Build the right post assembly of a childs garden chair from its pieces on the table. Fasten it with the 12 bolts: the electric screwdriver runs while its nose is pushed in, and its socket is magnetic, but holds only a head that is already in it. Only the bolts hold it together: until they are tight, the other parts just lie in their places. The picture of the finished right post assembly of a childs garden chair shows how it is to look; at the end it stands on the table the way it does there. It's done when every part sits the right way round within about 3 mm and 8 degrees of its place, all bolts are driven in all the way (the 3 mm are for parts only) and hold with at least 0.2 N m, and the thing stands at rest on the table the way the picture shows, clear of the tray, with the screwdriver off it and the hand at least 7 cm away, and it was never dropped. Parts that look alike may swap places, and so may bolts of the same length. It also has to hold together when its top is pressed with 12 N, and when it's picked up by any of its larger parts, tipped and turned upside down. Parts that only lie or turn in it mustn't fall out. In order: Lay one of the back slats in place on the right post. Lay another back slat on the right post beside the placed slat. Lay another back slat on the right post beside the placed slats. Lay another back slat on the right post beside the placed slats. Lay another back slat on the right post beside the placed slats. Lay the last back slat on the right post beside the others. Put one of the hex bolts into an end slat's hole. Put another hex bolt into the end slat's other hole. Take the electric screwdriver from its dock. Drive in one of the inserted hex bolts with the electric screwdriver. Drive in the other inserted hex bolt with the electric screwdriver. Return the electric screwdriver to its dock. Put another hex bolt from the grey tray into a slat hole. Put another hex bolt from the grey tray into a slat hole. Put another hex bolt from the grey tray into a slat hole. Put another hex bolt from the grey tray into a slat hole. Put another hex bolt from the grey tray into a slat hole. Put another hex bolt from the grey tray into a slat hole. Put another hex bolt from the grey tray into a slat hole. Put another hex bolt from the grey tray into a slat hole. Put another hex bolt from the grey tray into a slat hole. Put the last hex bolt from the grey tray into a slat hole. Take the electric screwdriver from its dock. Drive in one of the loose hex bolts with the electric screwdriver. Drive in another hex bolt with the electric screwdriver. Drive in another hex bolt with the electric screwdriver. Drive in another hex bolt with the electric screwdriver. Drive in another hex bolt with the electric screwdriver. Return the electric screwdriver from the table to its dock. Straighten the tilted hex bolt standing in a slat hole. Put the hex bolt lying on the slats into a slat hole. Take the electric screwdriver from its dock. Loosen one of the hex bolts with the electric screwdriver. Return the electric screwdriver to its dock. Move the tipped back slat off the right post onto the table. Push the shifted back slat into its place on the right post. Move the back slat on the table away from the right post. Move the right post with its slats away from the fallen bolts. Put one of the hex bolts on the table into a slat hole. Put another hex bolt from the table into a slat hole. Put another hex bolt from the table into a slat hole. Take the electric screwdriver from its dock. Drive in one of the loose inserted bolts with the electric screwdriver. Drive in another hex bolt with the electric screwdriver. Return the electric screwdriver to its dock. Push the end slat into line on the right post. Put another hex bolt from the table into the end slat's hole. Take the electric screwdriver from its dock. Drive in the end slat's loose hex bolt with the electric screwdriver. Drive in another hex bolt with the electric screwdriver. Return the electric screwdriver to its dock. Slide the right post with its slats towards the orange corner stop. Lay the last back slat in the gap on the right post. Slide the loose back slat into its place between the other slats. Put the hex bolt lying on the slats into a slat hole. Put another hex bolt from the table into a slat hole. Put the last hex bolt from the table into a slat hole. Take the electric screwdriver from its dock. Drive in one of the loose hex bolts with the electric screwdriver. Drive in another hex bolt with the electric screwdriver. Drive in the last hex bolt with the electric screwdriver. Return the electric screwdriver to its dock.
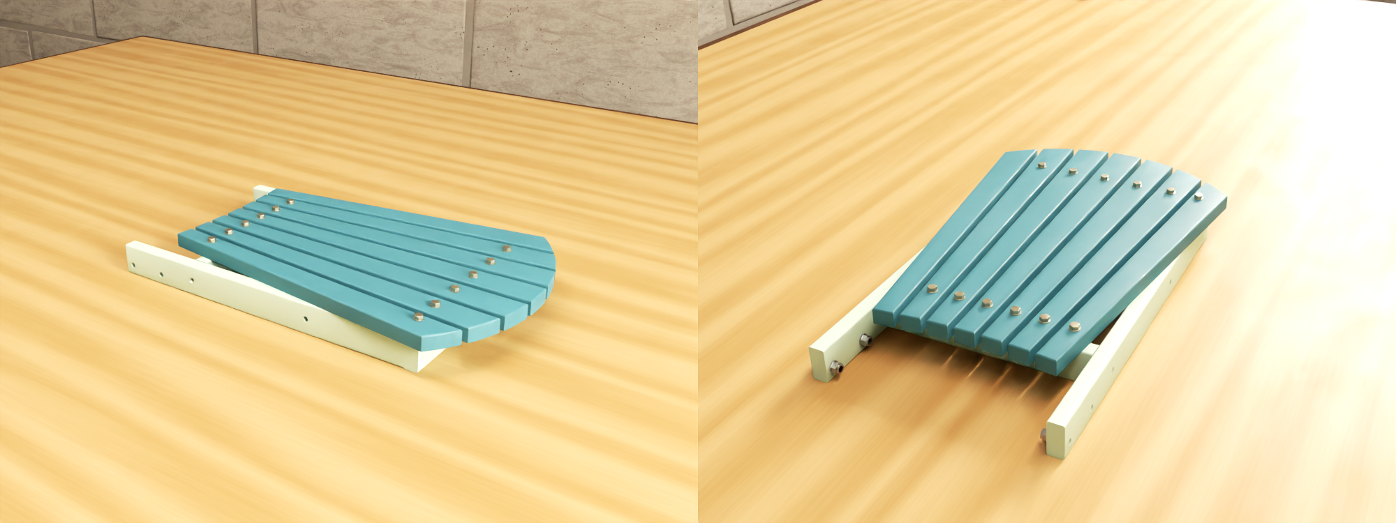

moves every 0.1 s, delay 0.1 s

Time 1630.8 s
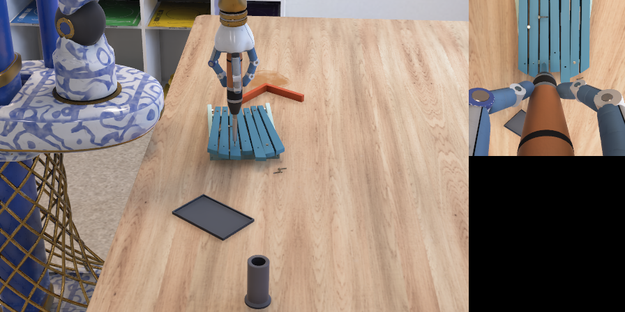C529 R501678656503600506589500455029t500475645i518511644m483513644e437564658

Rt499521490
Rt499521490
Rt499521490i480490489
Rt499521490
Rt499521490
Rt499521490
Rt499521490
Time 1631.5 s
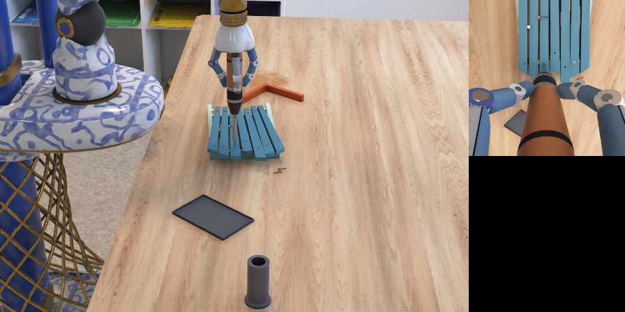C529 R501678656503600506589500455029t500475645i518511644m483513644e437564658

Rt499521490
Rt499521490
Rt499521490
Rt499521490
Rt499521490
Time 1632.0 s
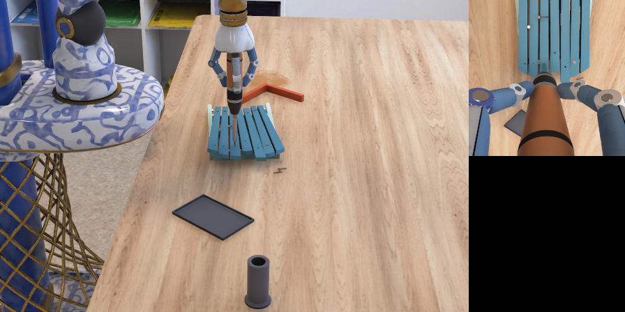C529 R501678656503600506589500455029t500475645i518511644m483513644e437564658

Rt499521490
Rt499521490
Rt499521490
Rt499521490
Rt499521490
